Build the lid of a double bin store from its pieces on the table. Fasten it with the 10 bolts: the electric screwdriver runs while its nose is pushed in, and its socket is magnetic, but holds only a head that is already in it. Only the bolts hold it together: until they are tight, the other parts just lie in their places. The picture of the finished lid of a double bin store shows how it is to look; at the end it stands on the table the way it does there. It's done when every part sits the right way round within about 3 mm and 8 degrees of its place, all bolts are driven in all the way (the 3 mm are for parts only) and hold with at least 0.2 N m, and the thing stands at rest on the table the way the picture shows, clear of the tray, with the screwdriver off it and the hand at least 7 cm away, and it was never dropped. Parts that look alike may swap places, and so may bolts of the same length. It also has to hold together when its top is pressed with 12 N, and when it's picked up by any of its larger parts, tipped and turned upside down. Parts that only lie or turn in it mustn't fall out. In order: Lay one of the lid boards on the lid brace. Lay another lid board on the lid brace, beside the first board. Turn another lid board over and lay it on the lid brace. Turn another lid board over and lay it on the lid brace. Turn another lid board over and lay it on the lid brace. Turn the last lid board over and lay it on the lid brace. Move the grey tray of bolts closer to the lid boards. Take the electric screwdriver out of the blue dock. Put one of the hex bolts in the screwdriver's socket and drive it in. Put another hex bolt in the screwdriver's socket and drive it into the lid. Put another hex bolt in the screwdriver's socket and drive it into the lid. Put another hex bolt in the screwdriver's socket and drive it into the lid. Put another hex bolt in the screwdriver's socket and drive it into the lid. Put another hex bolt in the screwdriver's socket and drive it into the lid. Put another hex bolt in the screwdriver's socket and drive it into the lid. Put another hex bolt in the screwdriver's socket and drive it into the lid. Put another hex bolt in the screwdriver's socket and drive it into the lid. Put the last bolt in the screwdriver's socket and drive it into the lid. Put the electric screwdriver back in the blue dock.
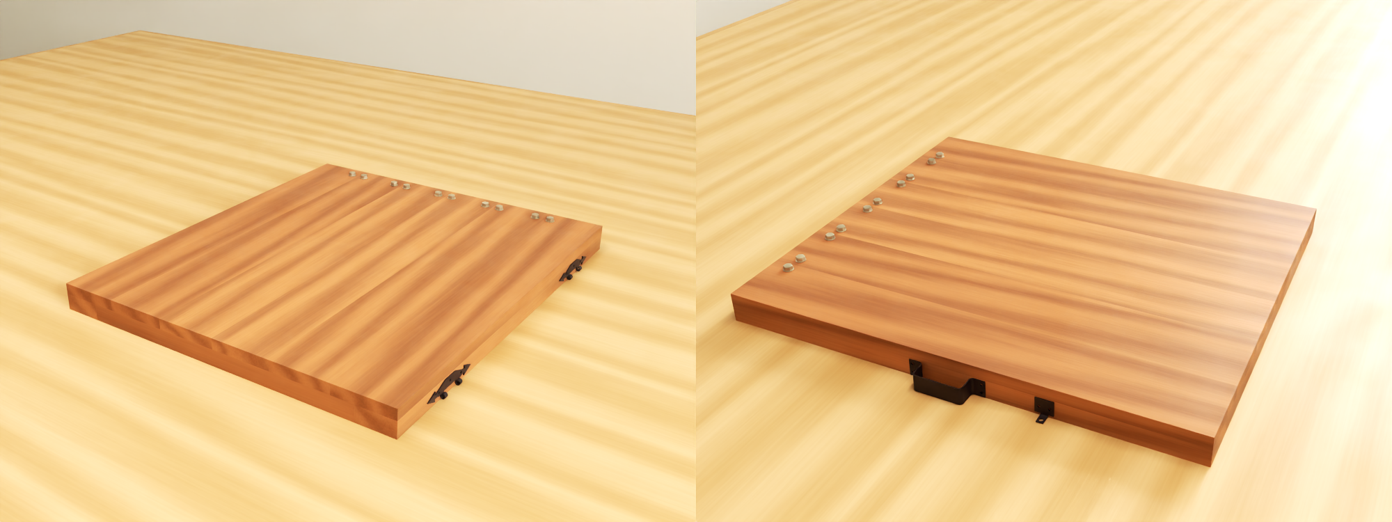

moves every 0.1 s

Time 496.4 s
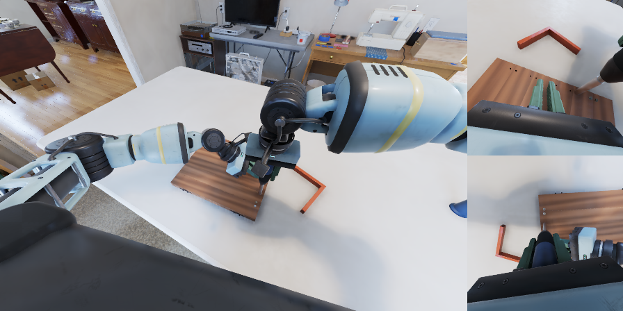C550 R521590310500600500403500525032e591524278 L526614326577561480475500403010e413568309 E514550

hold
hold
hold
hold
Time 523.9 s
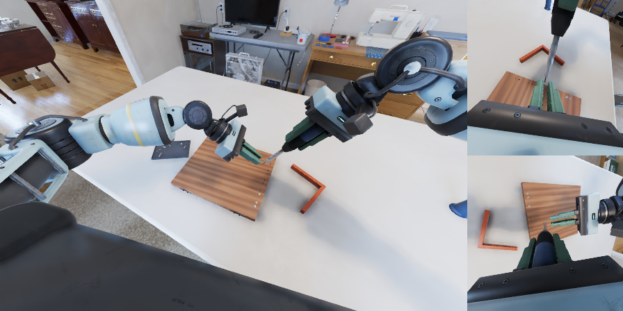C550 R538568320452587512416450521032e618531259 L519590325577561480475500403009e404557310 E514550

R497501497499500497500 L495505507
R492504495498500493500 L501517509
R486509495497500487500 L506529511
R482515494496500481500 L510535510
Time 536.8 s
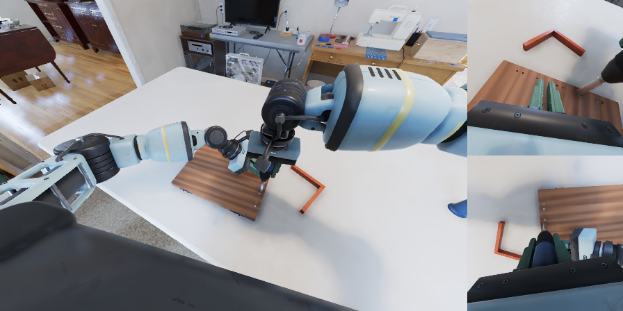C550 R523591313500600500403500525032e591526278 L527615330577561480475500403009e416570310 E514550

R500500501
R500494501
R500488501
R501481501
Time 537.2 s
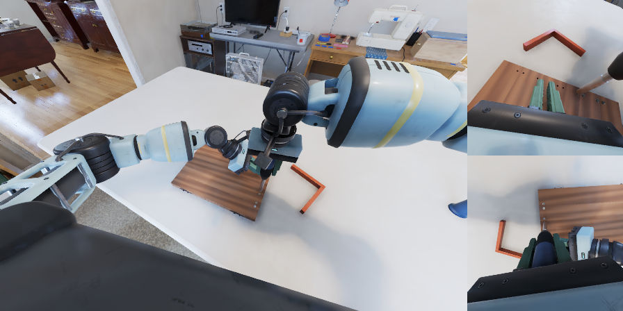C550 R523587313500600501403500525032e591525277 L527615330577561480475500403009e416570309 E514550

R501481500 L496499501
R500486500 L489494503
R500492500 L480488507501501501500
L470484511503502502500
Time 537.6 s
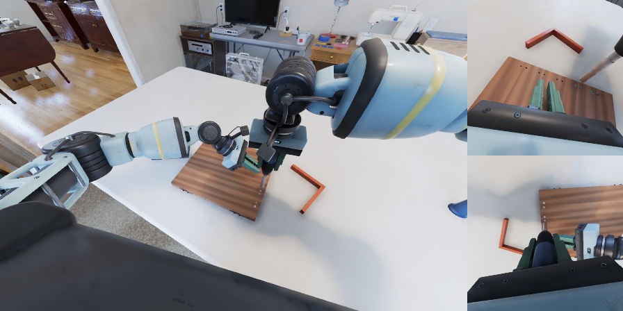C550 R523582313500600501403500525032e591522277 L521612332576562480474501403009e412568309 E514550

L463487516508506504500
L460493520513510507500
L458497523517514511500
L455501523519517513500
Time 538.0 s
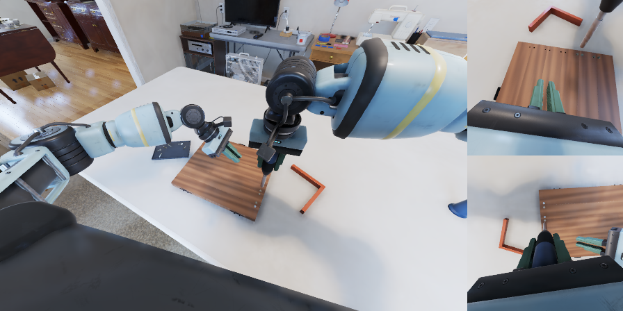C550 R523582313500600501403500525032e591522277 L503609341564575483457517411009e404562308 E514550

L454502523519520514500e491481502
Re499497500 L453501523519522516500
L452501524519524517500
L452502524517526517500
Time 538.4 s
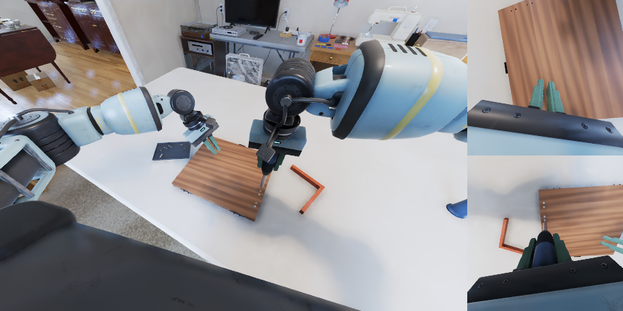C550 R523584313500600501403500525032e591522277 L482611352539591490425525439009e400554309 E514550

L451503523514526518500
L452499524512526518500
L453499524510524517500
L455499523508522515500
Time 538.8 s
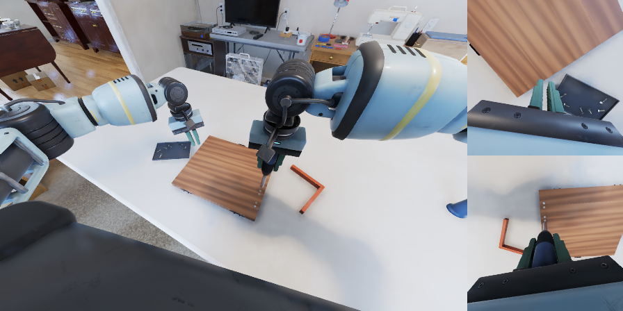C550 R523583313500600501403500525032e591523277 L461610363512599496404511475009e400549310 E514550

L460501521505518512500
L467503519503513509500
L478506513502507506500
L489510506501503503500
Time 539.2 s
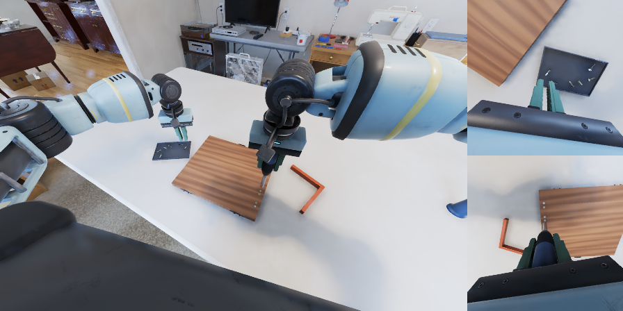C550 R523583313500600501403500525032e591523277 L448612370500600500400500492009e400548310 E514550

L496509501
L499504500e498498501
Re499500500
hold
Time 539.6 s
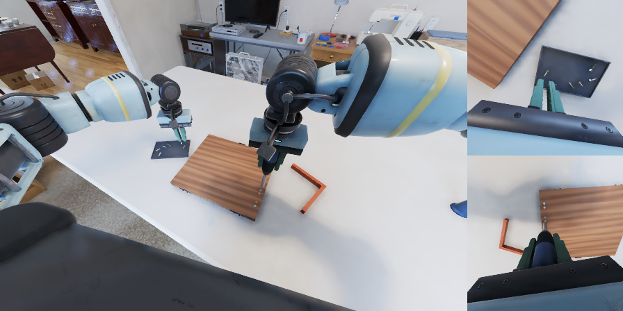C550 R523581313500600501403500525032e591521276 L447612369500600500400500493009e400546309 E514550

R500497500500500500500
hold
hold
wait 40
R500496500 L500502499
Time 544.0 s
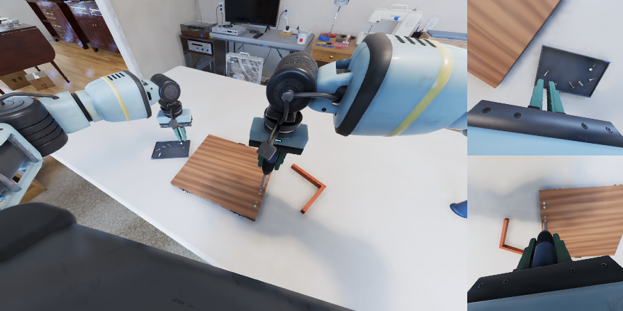C550 R523581312500600500403500525032e591520276 L448612369500600500400500492009e400546309 E514550

R501488501 L500509498500499500500
R506480503501500503500 L501514497
R513478507503500511500 L501516496500499500500
R519480509504500518500 L501514497
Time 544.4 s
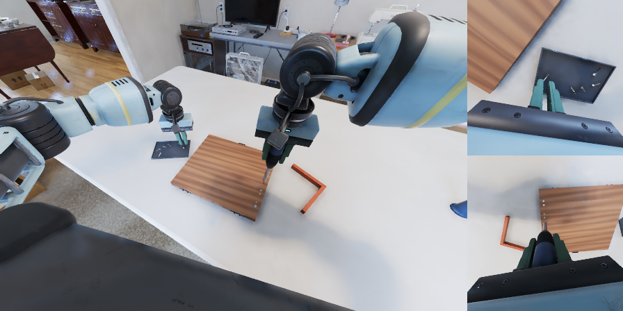C550 R526574314493600503403492525032e597519273 L448617368500600500400500491009e400548309 E514550

R521484510505500522500 L501510499500499500500
R519487511505500522500 L501507500
R517489510505500519500e531516478
R515489509504500516500 L499501500500500500491
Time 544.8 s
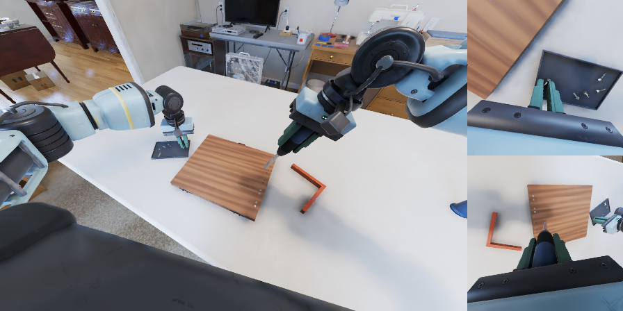C550 R534568319462592510411461523032e613527263 L448620368500600500400500490009e400550309 E514550

R512491507503500511500
R509494504502501506500
R504497502
hold
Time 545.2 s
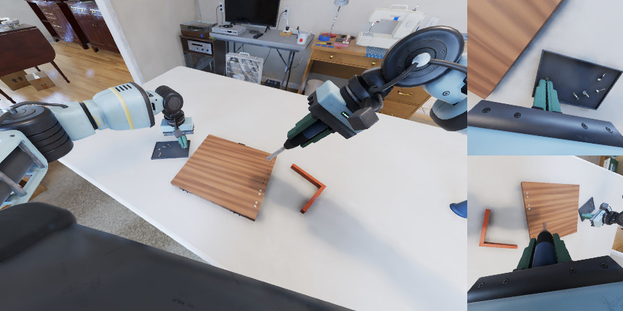C550 R538566321452587513416450522032e618530259 L448620368500600500400500490001e400550309 E514550

R500499500
hold
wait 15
L500499500
L501491499
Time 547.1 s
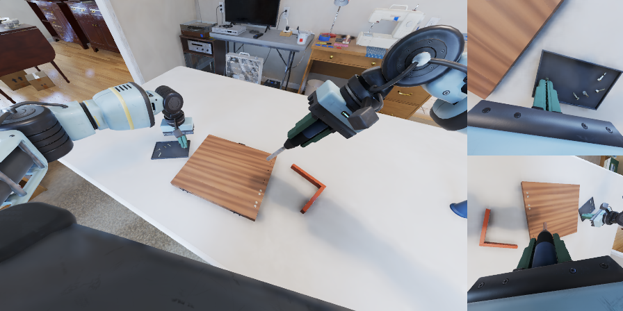C550 R538566321452587513416450522032e618530259 L448620368500600500400500490001e400550309 E514550

L505482496500499499500
L517480489499495496500
L529483482498490493500
L538487478496485490500e499497500
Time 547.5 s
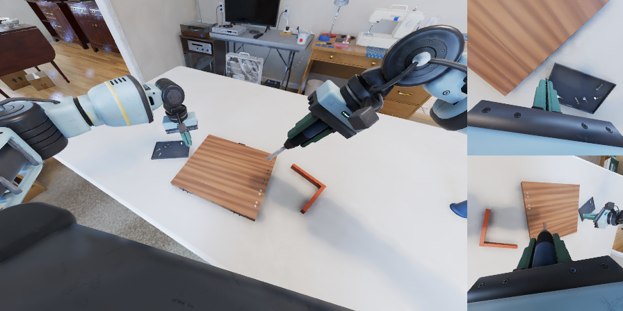C550 R538566321452587513416450522032e618530259 L457612362508600498402507479001e399548309 E514550

L543489475494482487500
L545490474492479485500
L547491474490477483500
L547492475487476483500e501508499
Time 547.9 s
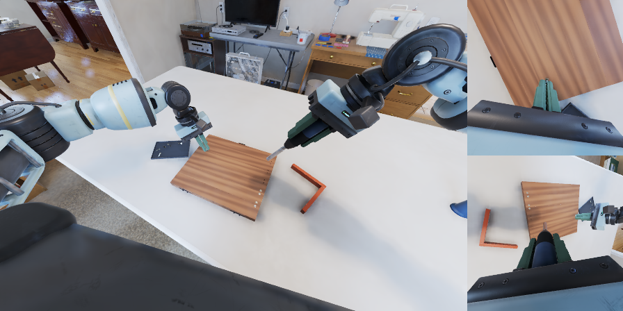C550 R538565321452587513416450522032e618530259 L477607350532594492418523447001e398550308 E514550

L547491475485476483500
L546490475484476483500
L545490474482477484500
L545488475481479485500
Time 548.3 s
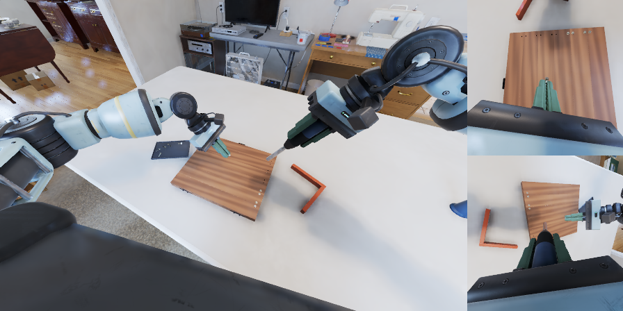C550 R538566321452587513416450522032e618530259 L497603339557581485448521417001e399555308 E514550

L545488475482482486500e507510500
L544489475482484487500
L542489476484487489500
L535489480488491492500
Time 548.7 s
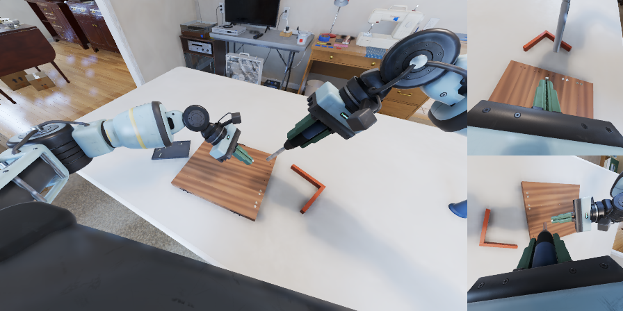C550 R538566321452587513416451522032e618530259 L516599328574565480471505405001e404560309 E514550

R500499500500500501500 L528489485492494495500
L518489490495497497500
L510490494
hold
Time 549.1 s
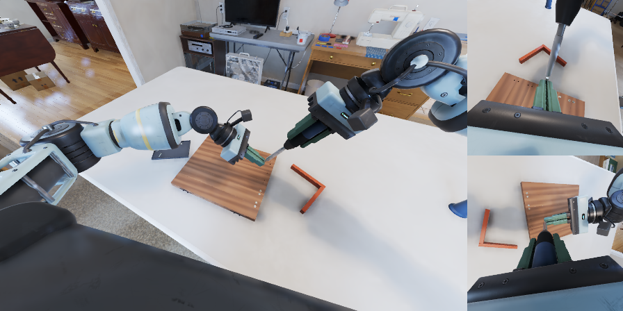C550 R538566321452587513416450522032e618530259 L523594325577561480475500403001e408561310 E514550

L501498499
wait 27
R499500500
R498501500
R498502500
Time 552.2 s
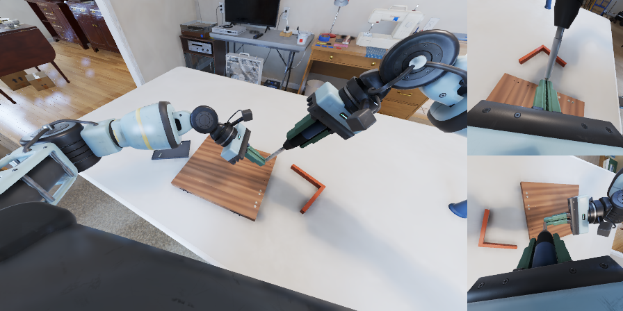C550 R538567321452587513416450522032e618531259 L523594325577561480475500403001e408561310 E514550

R498503500
R498502501
R497501501
R498501501
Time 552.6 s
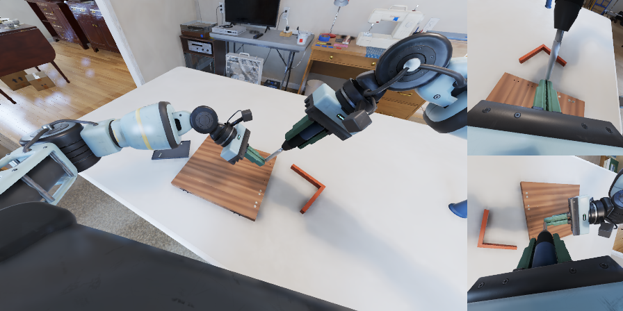C550 R537567321452587513416450522032e617531260 L523594325577561480475500403001e408561310 E514550

R500501502
R501502501
R501502499
R500502498 L501498499
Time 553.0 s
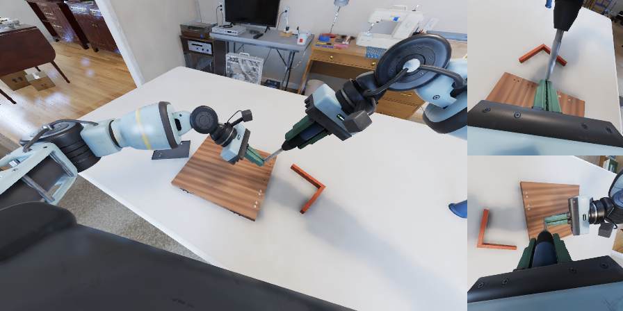C550 R538568321451586513416450522032e618531259 L523595325576561480475500403001e408561310 E514550

R498501498
R497501500
R497502501
R497504501
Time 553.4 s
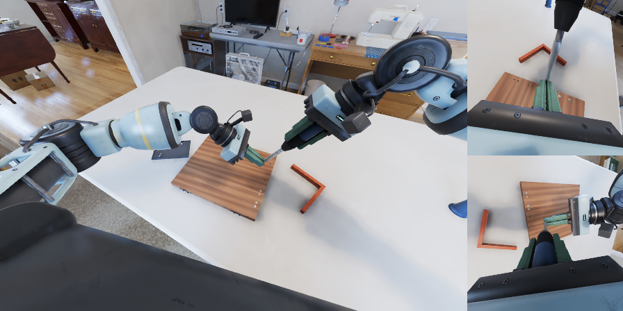C550 R537568321452587513416450522032e617531260 L523595325576561480475500403001e408561310 E514550

R497505501
R497505501
hold
R498503500
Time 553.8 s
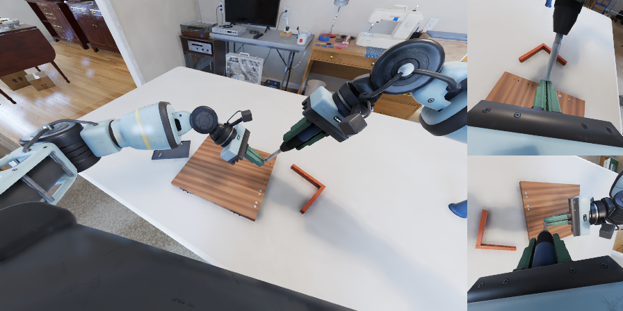C550 R537569321452587513416450522032e617532260 L523595325576562480475500403001e408561310 E514550

hold
hold
hold
R500501500
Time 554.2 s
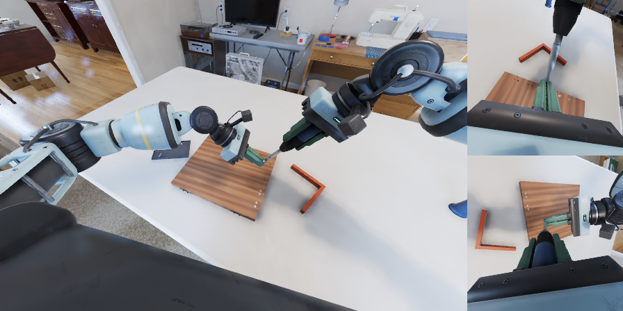C550 R536569321452586513416450522032e617532260 L523595325576562480475500403001e408561310 E514550

R501499500
R501498500
R501498500
R501498500
